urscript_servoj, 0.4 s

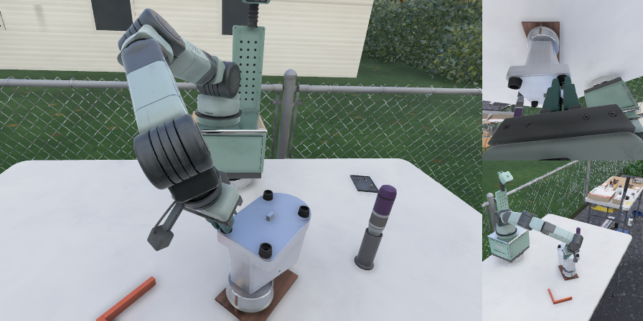R joints 28 67 49 64 -24 89 -133, 524 -29 218, -44 28 -86, -54 -84 0, 11. Camera 923 -43 551, -89 10 -45, 9 100 4
servoj([0.4862, 1.1626, 0.8619, 1.1144, -0.4258, 1.5613, -2.3242])
rq_move(226)

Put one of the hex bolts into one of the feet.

servoj([0.4862, 1.1650, 0.8607, 1.1158, -0.4271, 1.5572, -2.3245])
rq_move(255)
